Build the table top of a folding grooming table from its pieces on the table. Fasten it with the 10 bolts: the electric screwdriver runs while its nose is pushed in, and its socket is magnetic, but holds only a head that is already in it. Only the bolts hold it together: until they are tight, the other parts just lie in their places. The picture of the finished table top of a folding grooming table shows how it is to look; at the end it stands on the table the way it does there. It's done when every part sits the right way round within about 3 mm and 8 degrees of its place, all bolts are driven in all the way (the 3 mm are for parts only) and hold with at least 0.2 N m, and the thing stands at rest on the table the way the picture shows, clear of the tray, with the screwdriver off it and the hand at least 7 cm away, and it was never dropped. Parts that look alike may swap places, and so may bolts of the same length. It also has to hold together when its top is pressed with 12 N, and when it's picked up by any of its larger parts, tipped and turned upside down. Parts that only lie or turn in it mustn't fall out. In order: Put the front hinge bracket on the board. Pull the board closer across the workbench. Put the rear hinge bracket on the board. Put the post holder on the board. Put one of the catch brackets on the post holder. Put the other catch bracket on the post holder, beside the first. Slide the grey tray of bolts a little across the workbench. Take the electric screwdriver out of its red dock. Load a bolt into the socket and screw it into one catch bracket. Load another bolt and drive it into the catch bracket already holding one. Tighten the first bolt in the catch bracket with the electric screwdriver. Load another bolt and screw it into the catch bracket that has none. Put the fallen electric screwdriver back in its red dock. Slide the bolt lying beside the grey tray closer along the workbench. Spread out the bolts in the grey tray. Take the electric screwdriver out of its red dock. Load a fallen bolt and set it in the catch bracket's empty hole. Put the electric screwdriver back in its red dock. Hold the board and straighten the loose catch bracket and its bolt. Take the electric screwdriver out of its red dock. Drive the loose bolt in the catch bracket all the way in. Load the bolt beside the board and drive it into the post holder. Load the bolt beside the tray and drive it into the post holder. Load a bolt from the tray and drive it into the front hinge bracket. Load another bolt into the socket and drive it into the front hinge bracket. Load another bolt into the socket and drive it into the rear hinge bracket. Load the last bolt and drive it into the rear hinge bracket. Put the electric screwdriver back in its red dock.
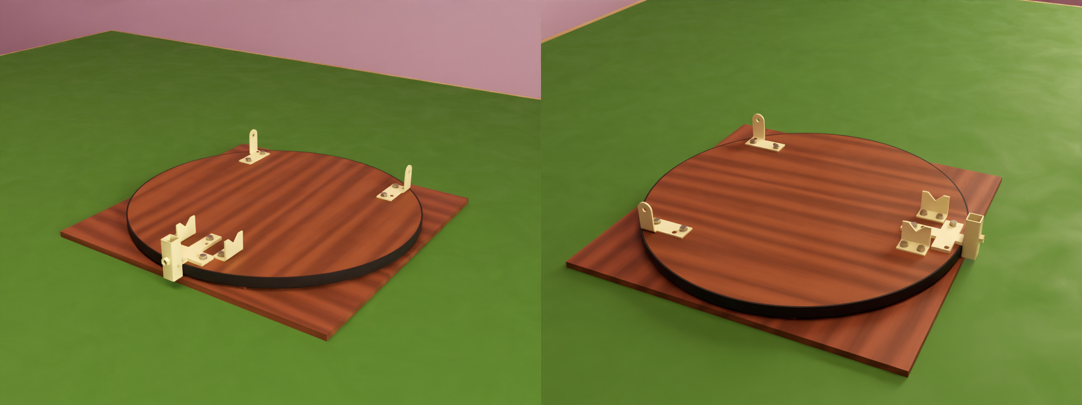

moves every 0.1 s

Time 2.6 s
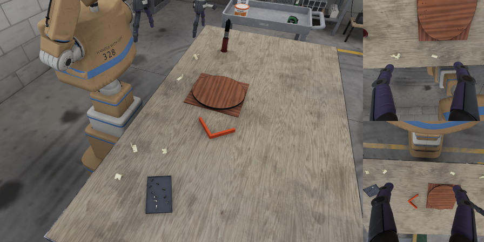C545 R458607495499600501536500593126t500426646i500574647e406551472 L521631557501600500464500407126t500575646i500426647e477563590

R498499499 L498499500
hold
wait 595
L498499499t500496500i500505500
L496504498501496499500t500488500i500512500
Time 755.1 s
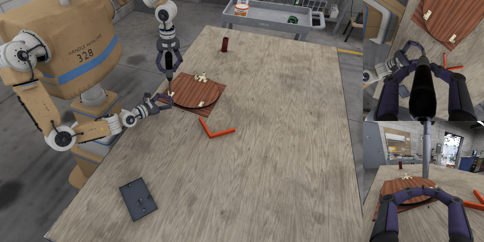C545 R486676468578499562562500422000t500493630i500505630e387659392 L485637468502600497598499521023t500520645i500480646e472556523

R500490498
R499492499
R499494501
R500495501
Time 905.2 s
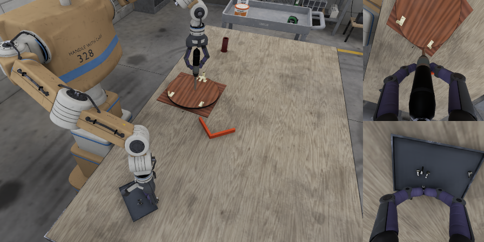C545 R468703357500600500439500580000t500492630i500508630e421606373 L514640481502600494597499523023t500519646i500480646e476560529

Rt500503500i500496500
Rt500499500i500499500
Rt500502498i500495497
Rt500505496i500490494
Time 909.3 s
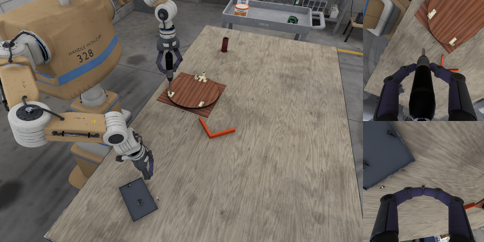C545 R470691380524595520498480598000t500493630i500506631e401606356 L485637467502600494594500535023t500519646i500480646e472556525

R501494532517524496500t500503498i500495497
R501494531518523497500t500504497i500494496
R501493531519523497500i500493496
R502494531520522497500t500505497i500493495
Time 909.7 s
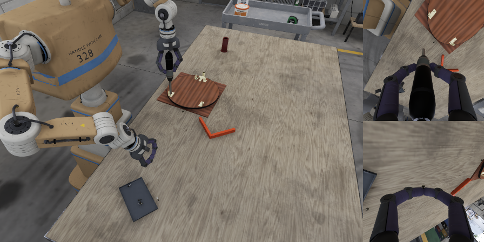C545 R472688395540585534535452581000t500493630i500506630e393612354 L485637467502600494594500535023t500519646i500480646e472556525

R502495532521521498500i500492495e488514499
R502495532522521499500t500506496i500491494
R502495532522519500500t500505497i500493496
R503495532523518501500t500503498i500495497
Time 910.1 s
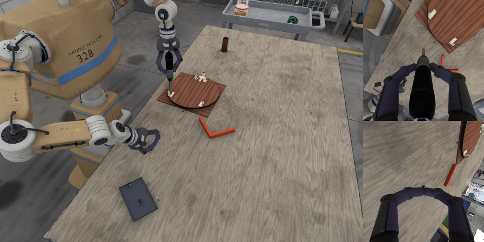C545 R473686408553572545555431547000t500493630i500506630e388619354 L485637467502600494594500535023t500519646i500480646e472556525

R503494532524518501500
R503494531524517501500
R503494532524515502500
R502495533525515502500
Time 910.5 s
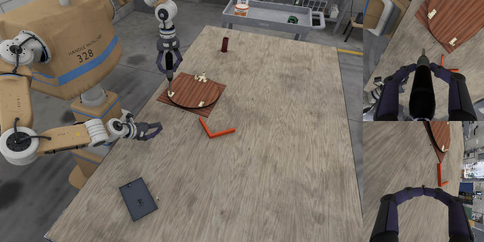C545 R475683422563557553565424505000t500493630i500506630e385628356 L485636467502600494594500535023t500519646i500480646e472556525

R502495532526514503500
R503493532527512503500
R504493532527511503500
R503494532527511504500
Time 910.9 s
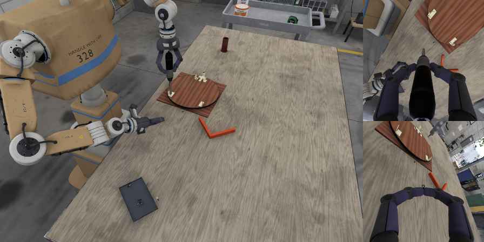C545 R476681434570540559566433467000t500493630i500506630e382639363 L485636467502600494594500535023t500519646i500480646e472556525

R502495532527509505500e499524521
R502495532528508504500
R503495533528507504500
R504495533528505505500
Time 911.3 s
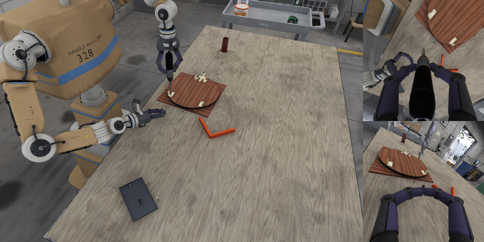C545 R477679450576518562564464432000t500493630i500506630e381650373 L485637467502600494594500535023t500519646i500480646e472556525

R505495531526504505500
R507496530524503504500
R509496528519502503500
R511497524513501503500e513509524
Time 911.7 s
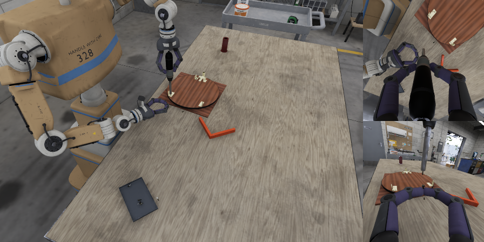C545 R480677461578503563563492423000t500493630i500506630e382659387 L485637467502600494594500535023t500519646i500480646e472556525

R512498518507500502500
R510499512
R506499508
hold
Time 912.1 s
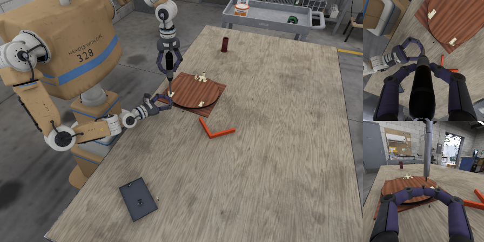C545 R485677469578499563563501422000t500493630i500506630e387660392 L485637468502600494594500535023t500519646i500480646e472556525

R500498501
hold
hold
R499499501
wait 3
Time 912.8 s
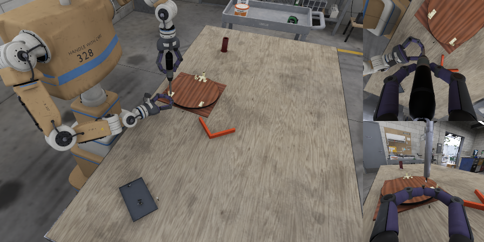C545 R486677469578499563563500422000t500493630i500506630e387660393 L485637468502600494594500535023t500519646i500480646e472556525

hold
hold
hold
hold
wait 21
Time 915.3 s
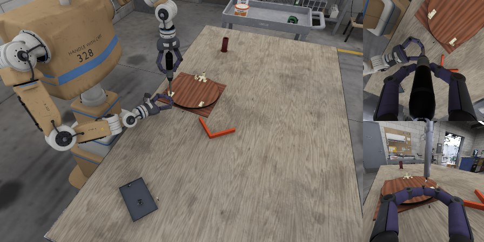C545 R486677469578499563563500422000t500493630i500506630e387660393 L485637468502600494594500535023t500519646i500480646e472556525

hold
hold
hold
hold
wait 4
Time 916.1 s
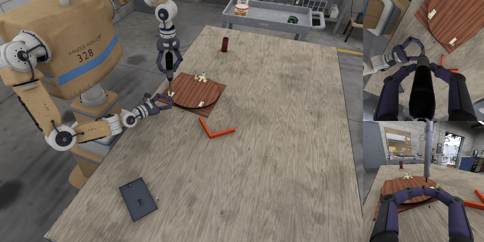C545 R486677469578499563563500422000t500493630i500506630e387660393 L485637468502600494594500535023t500519646i500480646e472556525

hold
hold
hold
hold
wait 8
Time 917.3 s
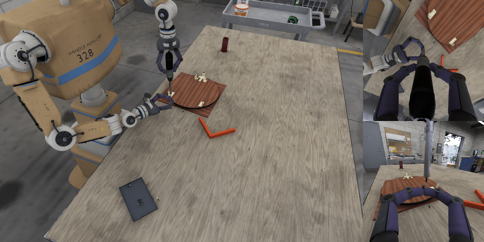C545 R486677469578499563563500422000t500493630i500506630e387660393 L485637468502600494594500535023t500519646i500480646e472556525

hold
hold
hold
hold
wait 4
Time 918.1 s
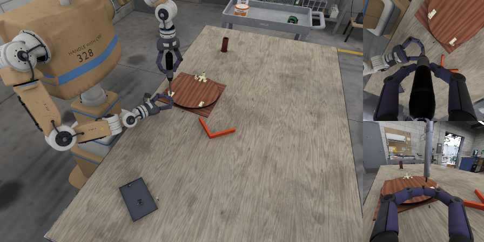C545 R486677469578499563563500422000t500493630i500506630e387660393 L485637468502600494594500535023t500519646i500480646e472556525

hold
hold
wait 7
R499497500
R499494499
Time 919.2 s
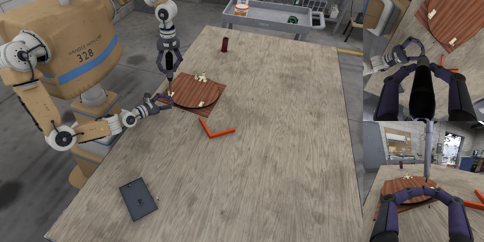C545 R485677469578499563563500422000t500493630i500506630e387660393 L485637468502600494594500535023t500519646i500480646e472556525

R500491498
R501491498
R500492498
R499492499
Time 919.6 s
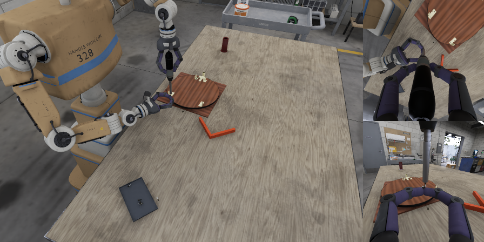C545 R486674468578499563563500422000t500493630i500506631e387659391 L485636467502600494594500535023t500519645i500479646e472556525

R499493500t500504498i500494497
R500493501t500505497i500493496
R500494501501504499500i500492495
R500495502501511499500
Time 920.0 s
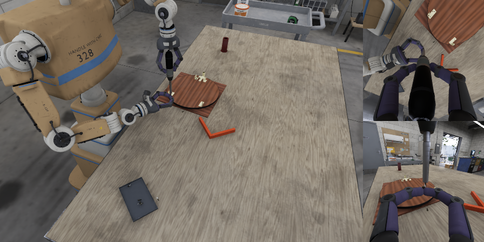C545 R486673468581498559559501419000t500493630i500506631e386660391 L485636467502600494594500535023t500519645i500479646e472556525

R499496502500516499500t500506496i500491494
R498496502500518500500i500490493
R498497501500510500500t500507495i500489493 L499502501
R499497500500496500500t500508495
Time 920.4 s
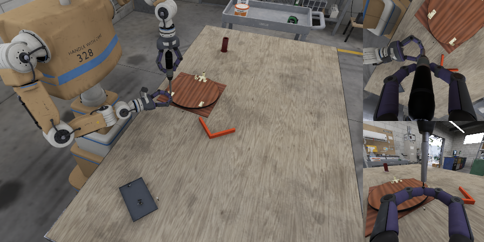C545 R486673468589498545545501411000t500493630i500506631e381664400 L485636468502600494594500535023t500519645i500479646e472556525

R501497499500486499500i500488492e516487475
R501497499500483500500t500508494i500487491
R500497500500483500500
R500496500500482500500
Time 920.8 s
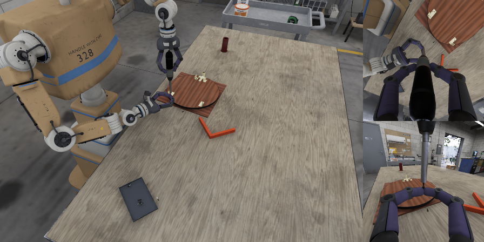C545 R486673468576498565565501424000t500493630i500506631e387659391 L485636467502600494594500535023t500519645i500480646e472556525

R500497500500482500500
R500497499499482500500
R500497499499490500500
R499497500500504500500
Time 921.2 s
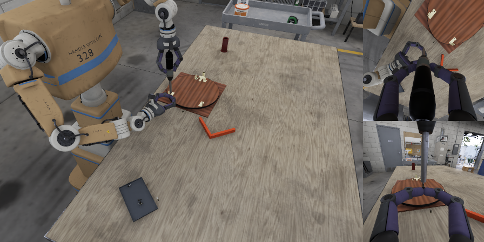C545 R486673468563498577577500437000t500493630i500506631e395653386 L485636467502600494594500535023t500519645i500480646e472556525

R498496501500510500500
hold
R500497501
hold
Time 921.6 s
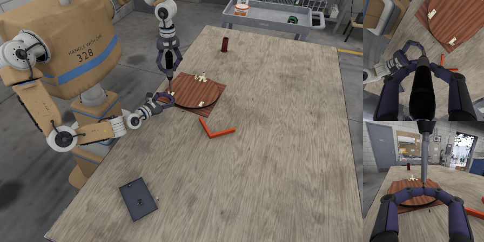C545 R486673468569498572572500431000t500493630i500506631e391656388 L485636467502600494594500535023t500519645i500480646e472556525

hold
hold
hold
hold
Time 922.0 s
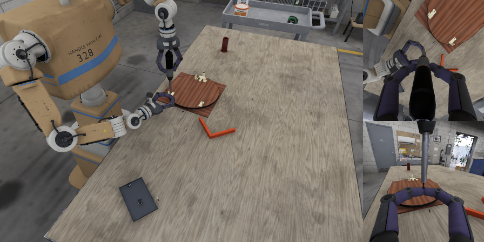C545 R486673468569498572572500431000t500493630i500506631e391656388 L485636467502600494594500535023t500519645i500480646e472556525

hold
hold
hold
hold
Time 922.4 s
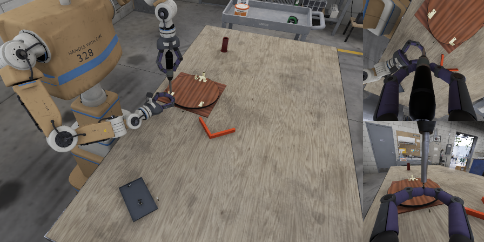C545 R486673468569498572572500431000t500493630i500506631e391656388 L485636467502600494594500535023t500519645i500480646e472556525

R499498500
R499499500
R499501501500501500500 L499502501500499500500
R499503502500503500500 L499502501500498500500
